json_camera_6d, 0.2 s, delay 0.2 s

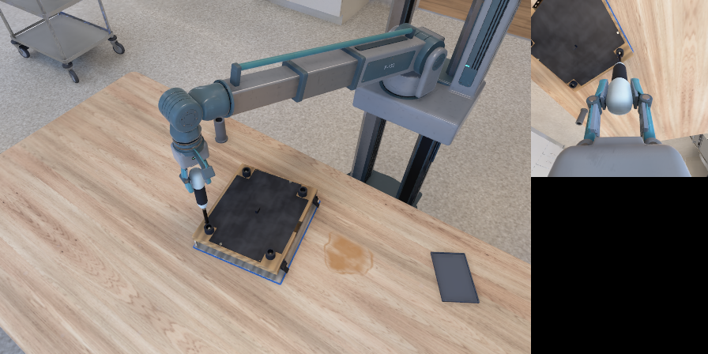R -167 11 993, 3 65 76, -83 44 -35, 36. Base. Camera 1032, -2 -65 -76
{"arm": {"position": [-0.167, 0.011, 0.993], "rotation": [0.561, 0.617, -0.551, -0.827, 0.440, -0.350], "gripper": 0.036}, "base": [0.000, 0.000, 0.000]}

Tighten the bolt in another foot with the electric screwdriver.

{"arm": {"position": [-0.169, 0.011, 0.997], "rotation": [0.561, 0.618, -0.551, -0.827, 0.440, -0.350], "gripper": 0.000}, "base": [0.000, 0.000, 0.000]}
